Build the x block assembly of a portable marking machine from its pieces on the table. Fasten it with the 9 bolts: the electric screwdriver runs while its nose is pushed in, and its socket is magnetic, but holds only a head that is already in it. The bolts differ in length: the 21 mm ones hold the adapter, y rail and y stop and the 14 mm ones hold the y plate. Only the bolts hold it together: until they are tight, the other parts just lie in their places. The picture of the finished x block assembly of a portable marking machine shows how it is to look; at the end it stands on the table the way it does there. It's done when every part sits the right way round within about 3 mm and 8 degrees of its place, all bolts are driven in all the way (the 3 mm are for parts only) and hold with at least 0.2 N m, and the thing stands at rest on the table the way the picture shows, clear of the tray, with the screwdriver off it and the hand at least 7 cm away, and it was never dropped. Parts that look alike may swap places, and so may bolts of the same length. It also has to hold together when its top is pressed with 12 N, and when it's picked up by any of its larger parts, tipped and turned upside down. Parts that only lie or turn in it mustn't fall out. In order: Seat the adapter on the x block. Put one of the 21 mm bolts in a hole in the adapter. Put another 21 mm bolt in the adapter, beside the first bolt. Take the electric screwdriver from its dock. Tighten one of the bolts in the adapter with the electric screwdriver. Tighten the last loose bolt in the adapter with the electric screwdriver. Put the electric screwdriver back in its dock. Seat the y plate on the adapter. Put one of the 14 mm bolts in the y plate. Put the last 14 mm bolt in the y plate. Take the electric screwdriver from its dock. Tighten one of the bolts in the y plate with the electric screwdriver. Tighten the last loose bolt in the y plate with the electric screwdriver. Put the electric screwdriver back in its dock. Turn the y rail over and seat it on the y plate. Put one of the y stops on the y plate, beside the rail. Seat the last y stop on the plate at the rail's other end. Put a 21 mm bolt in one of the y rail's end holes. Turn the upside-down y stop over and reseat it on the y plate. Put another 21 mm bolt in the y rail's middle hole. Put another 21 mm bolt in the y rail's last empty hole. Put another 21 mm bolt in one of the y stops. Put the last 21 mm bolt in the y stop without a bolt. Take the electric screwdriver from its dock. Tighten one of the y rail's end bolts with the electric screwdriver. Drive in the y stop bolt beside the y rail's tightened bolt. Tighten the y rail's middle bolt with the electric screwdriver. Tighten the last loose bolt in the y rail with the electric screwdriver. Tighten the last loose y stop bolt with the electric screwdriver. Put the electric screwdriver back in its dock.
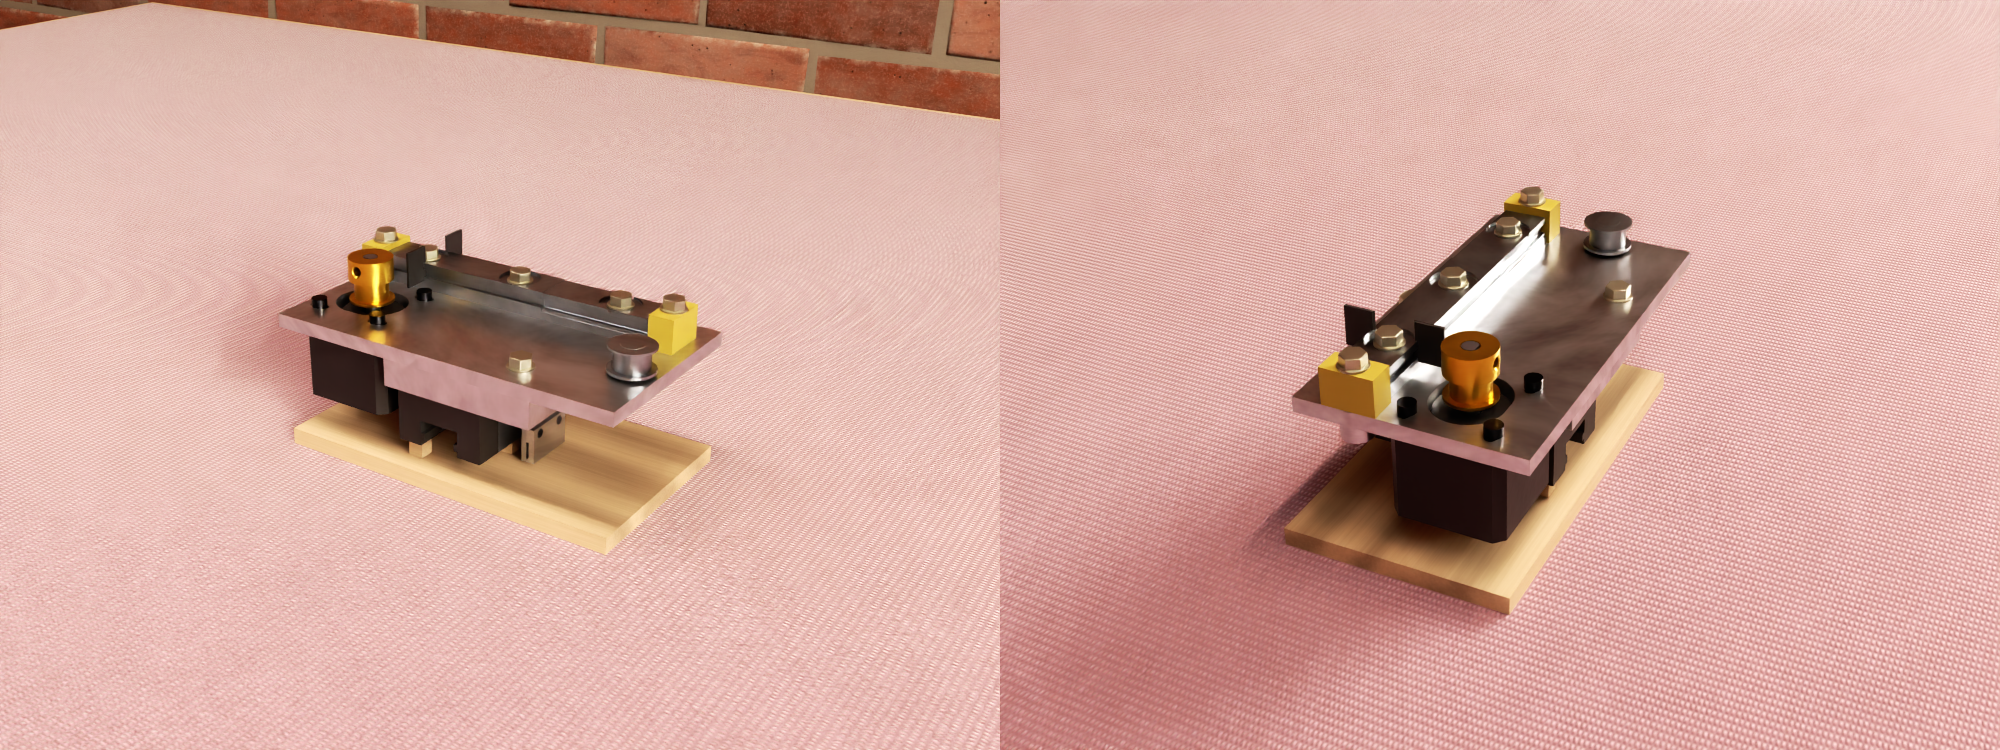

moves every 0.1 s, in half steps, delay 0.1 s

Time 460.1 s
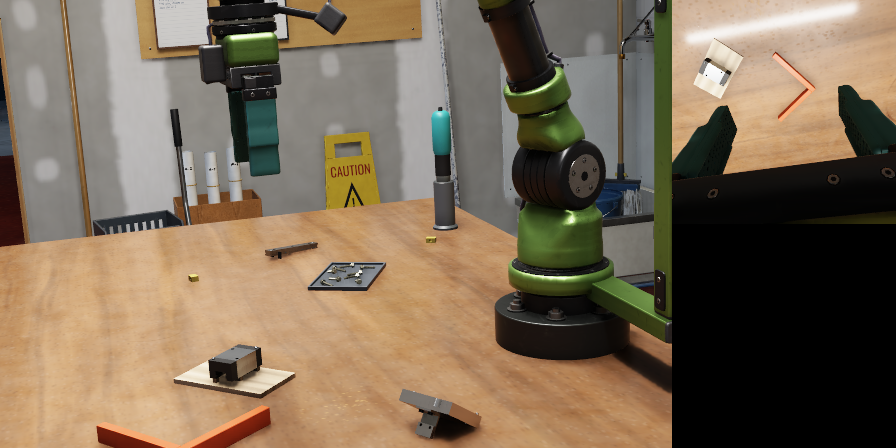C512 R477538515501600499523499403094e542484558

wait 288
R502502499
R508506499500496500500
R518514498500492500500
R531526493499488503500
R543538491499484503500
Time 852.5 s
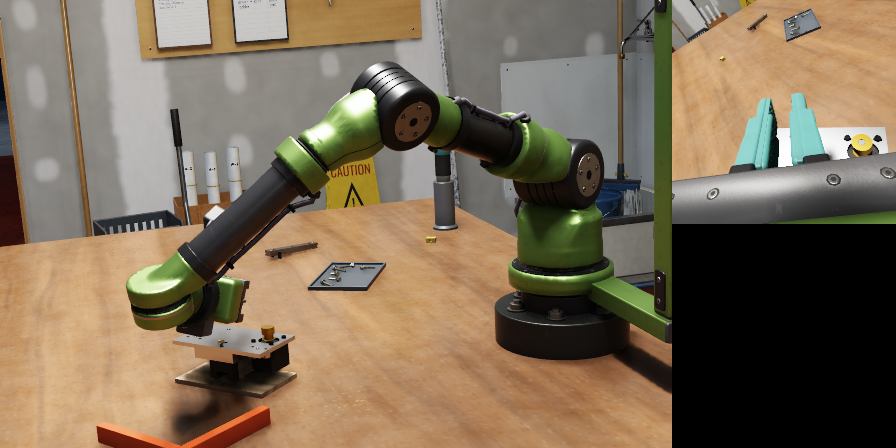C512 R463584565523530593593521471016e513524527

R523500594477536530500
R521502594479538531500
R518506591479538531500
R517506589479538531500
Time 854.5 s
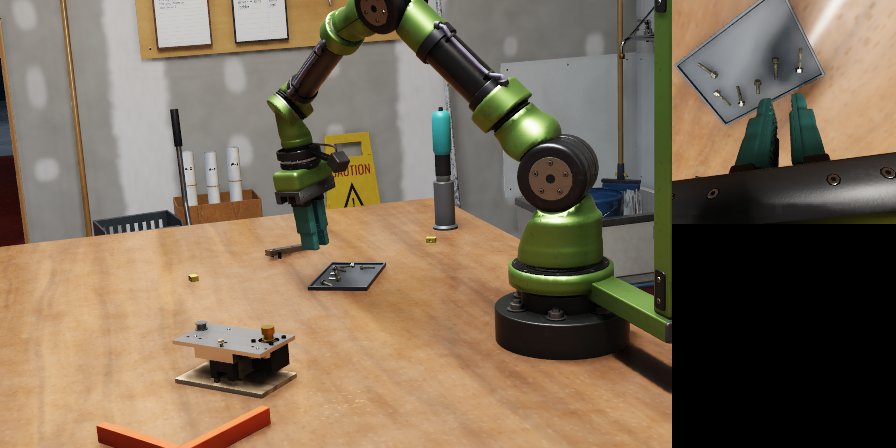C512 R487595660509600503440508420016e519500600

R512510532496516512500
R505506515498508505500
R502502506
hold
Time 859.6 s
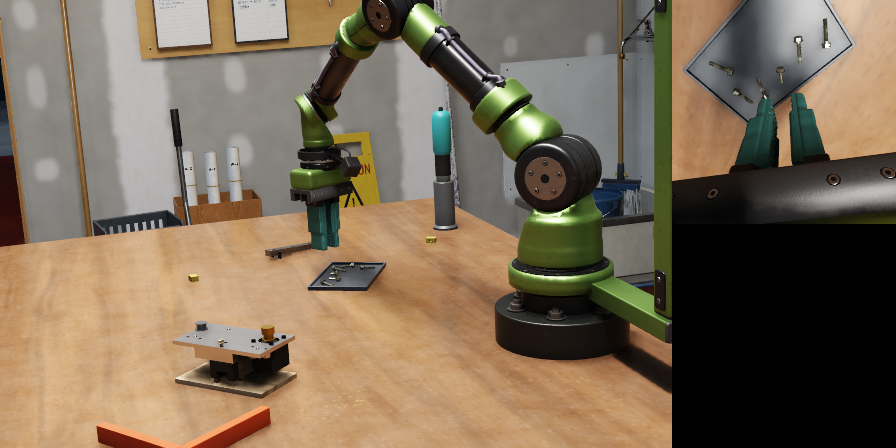C512 R490598667500600499429499429016e521502607

R504508494
R510516486502506499500
R514522480503508501500
R516528479503510503500
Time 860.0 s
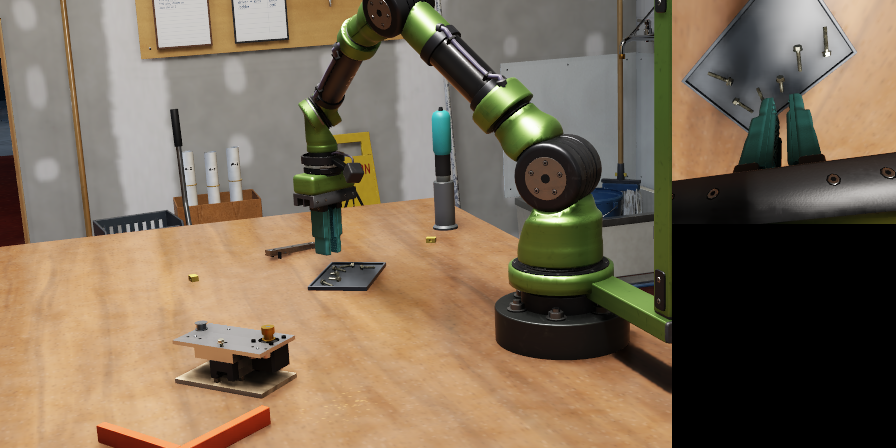C512 R491600665499600501427500432012e521501606

R517530481503510503500
R514528485501508502500
R511524490500506500500
R507520495
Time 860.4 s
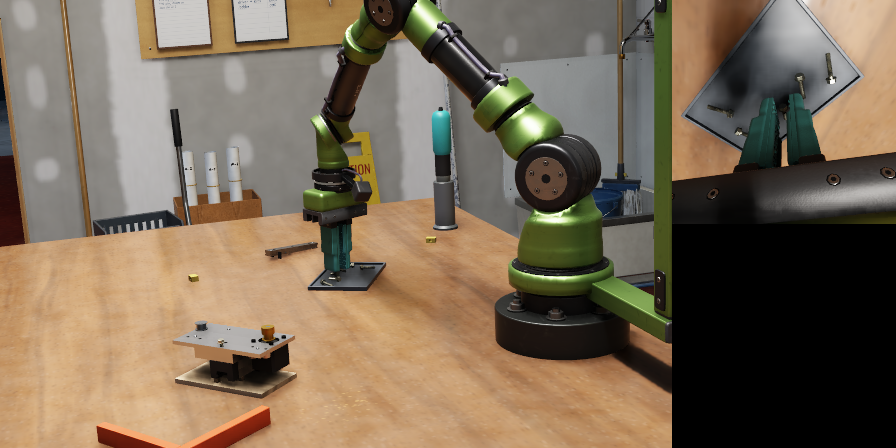C512 R495606662497600502423499437012e522500605

R504516499
R502512499
R500508500
hold
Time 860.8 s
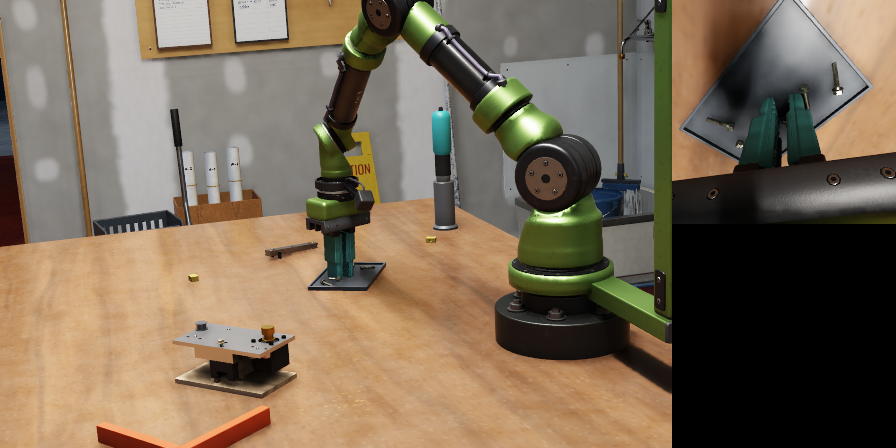C512 R496609661498600502422500437012e521501606

R500504500501500502488
hold
hold
hold
hold
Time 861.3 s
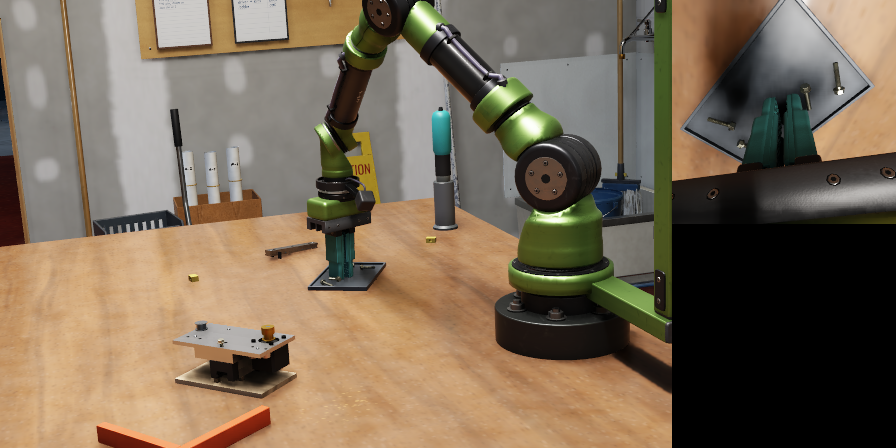C512 R496609662497600503422500437008e521501606

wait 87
R499500498
R499492498
R496478495498500501500
R489466487495502504500
R482456473490506508500
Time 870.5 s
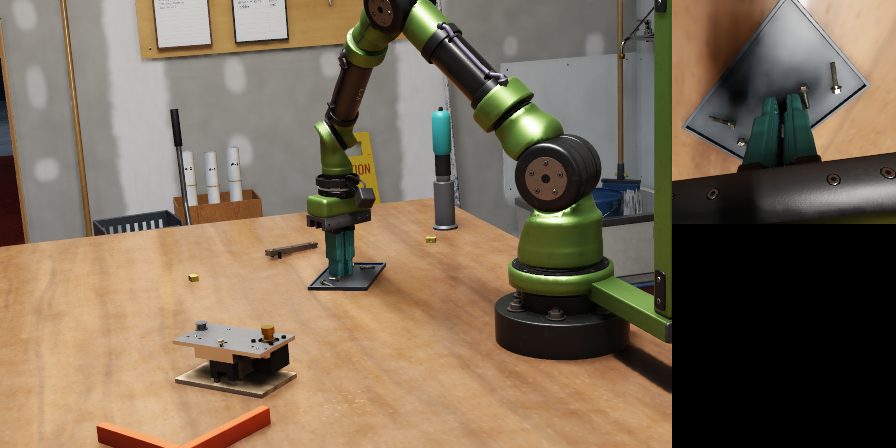C512 R495607661497600502422499437008e522500605

R474452456485510512500
R465454438478514514500
R458464424470518517500
R454472414466520517500
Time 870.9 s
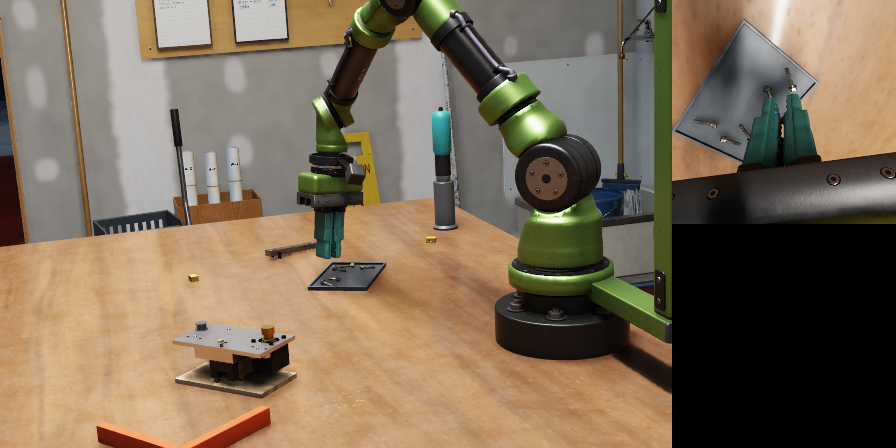C512 R490597652489599492419486444008e526495601

R450474409461518516500
R452476409460518512500
R457480409456518507500
R458482407454516502500
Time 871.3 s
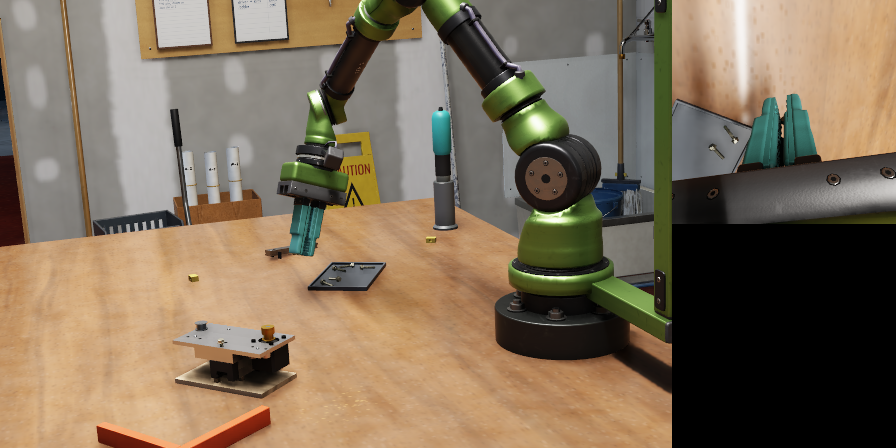C512 R480592633475592469414464463008e529492599

R461482403453514498500
R462482401450512492500
R462484401451510488500
R465486402452506483500
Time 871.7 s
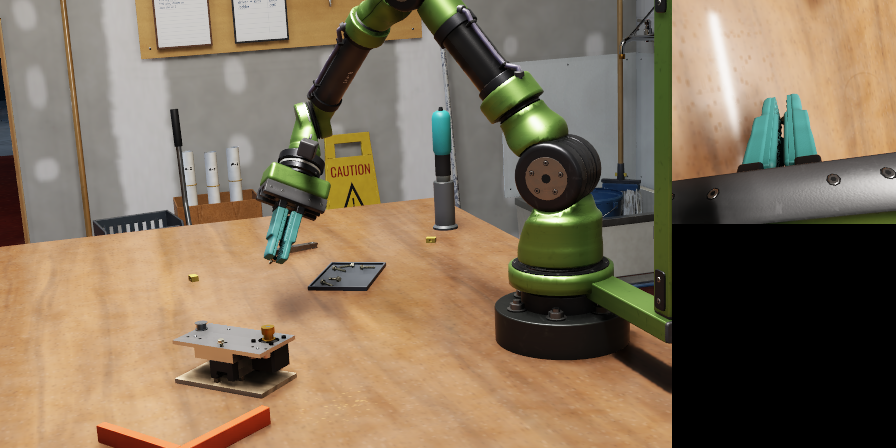C512 R472588613472576442411457486008e527494600

R469488403450504480500
R472492404450502473500
R472494404451500469500
R474498405454498468500
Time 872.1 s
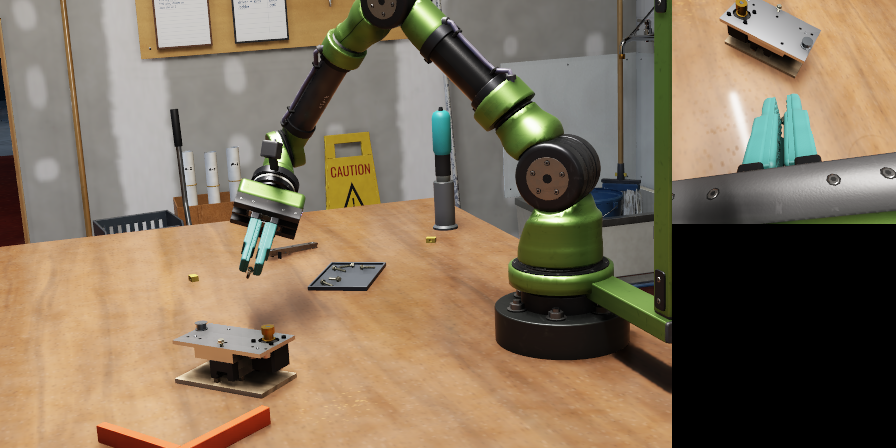C512 R465585592480555419405470503008e519500601

R476500411459496468500
R481506418466494470500
R487512428474496475500
R492516441481498483500
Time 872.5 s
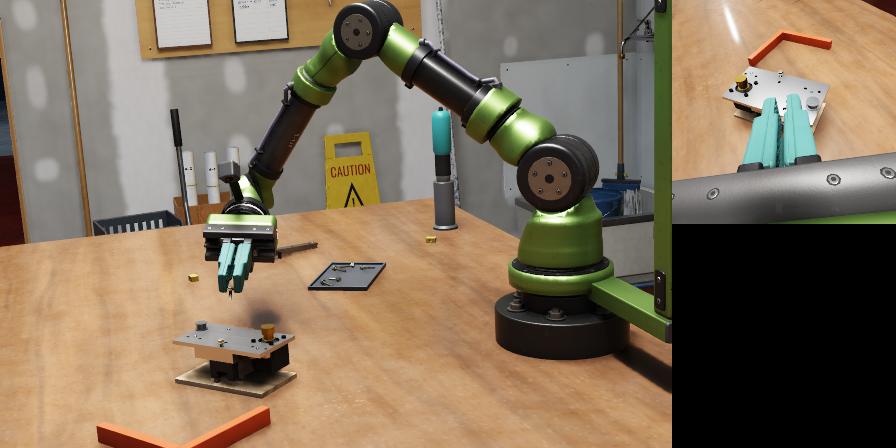C512 R460585573493531405400495506008e510510601

R496516459490498491500
R498514475
R498510490500500500500
R501506496
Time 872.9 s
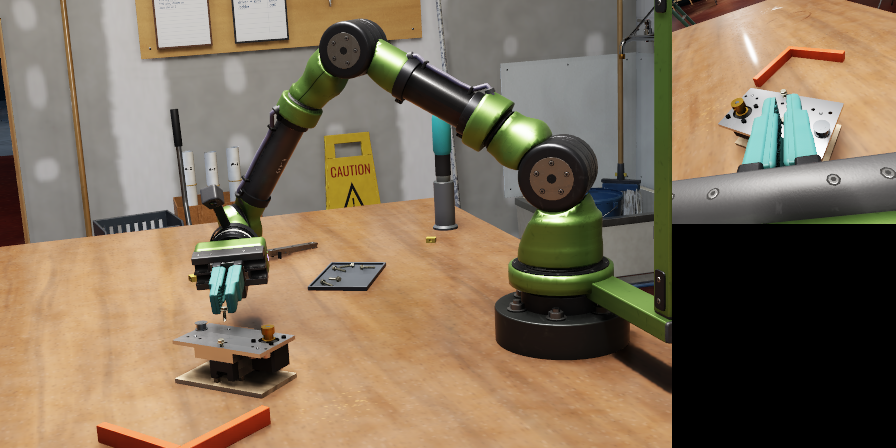C512 R459588563497523403400504504008e505515599

hold
hold
hold
hold
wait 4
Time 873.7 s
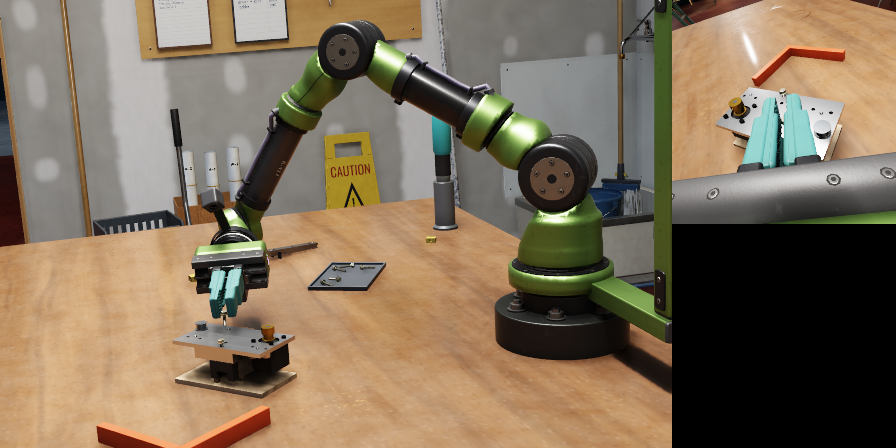C512 R459589562497523403400504504008e505515599

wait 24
R503502501
R503506503498500501500
R503506503
R505504502498500501500
R503504503498500501500
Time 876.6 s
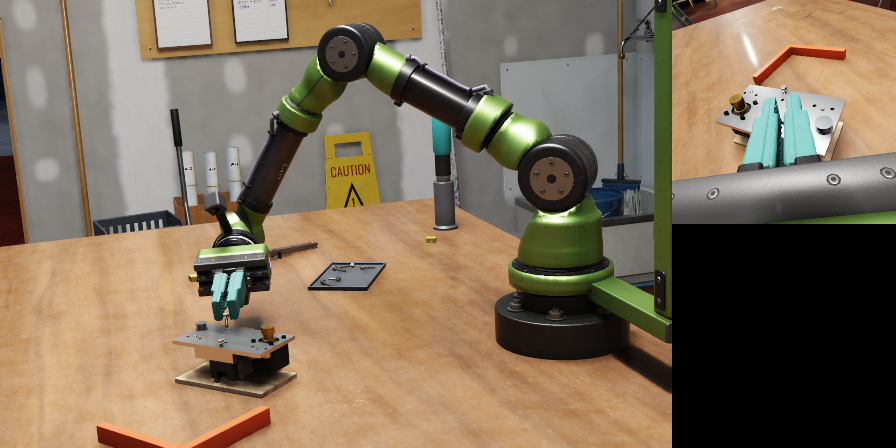C512 R460590563497522402400503504008e505516600

R501506502
R500506500
R500506500
R500510500
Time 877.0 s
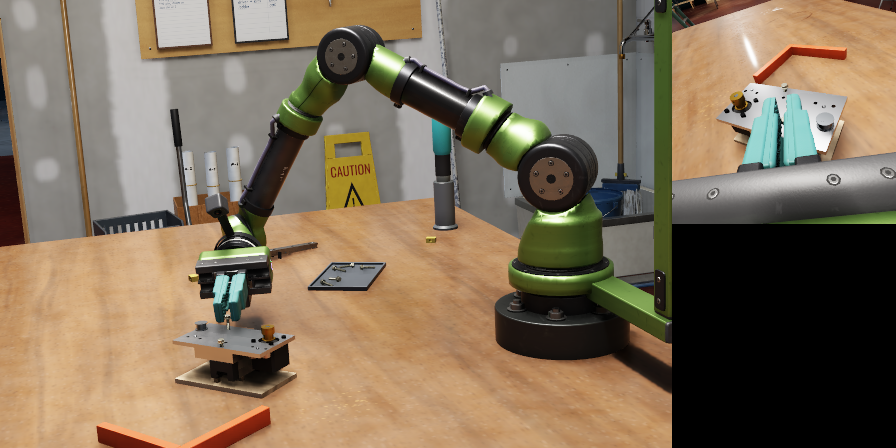C512 R460591563497521402400503504008e505517600

hold
R502508499
hold
hold
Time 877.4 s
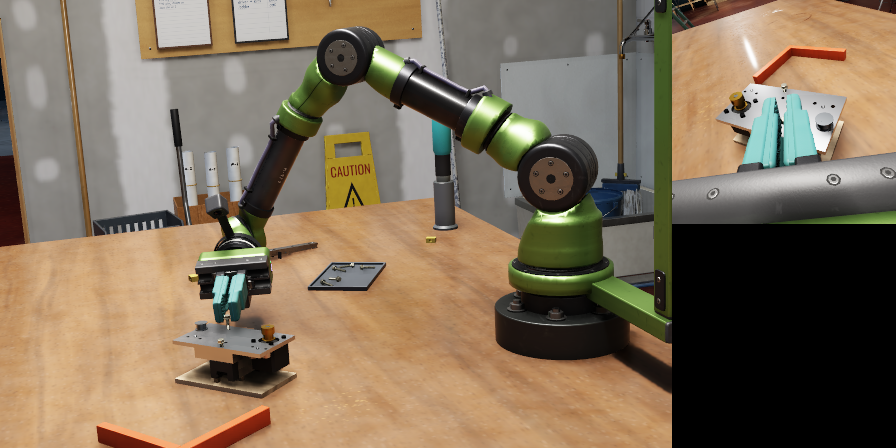C512 R460591563496520402400503504008e504517601

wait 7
Re503502509
hold
hold
hold
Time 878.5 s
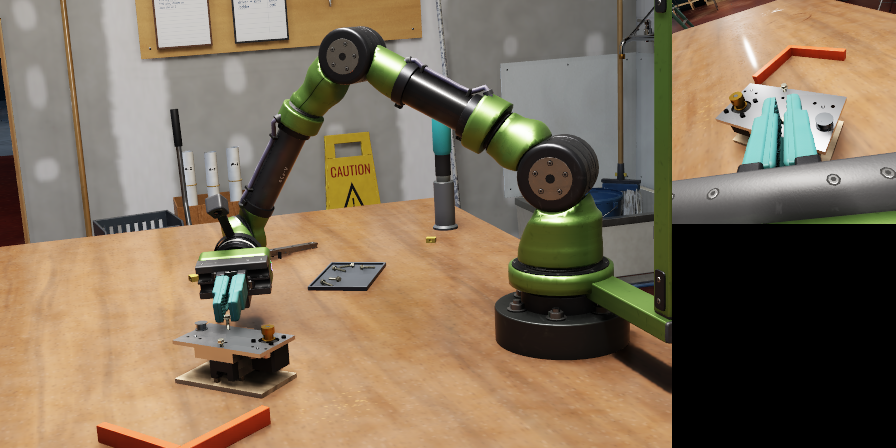C512 R460591563496520402400503504008e505517602

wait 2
R502506499
R502502499
R502502499501500497500
R502500499501500496500
R502502499
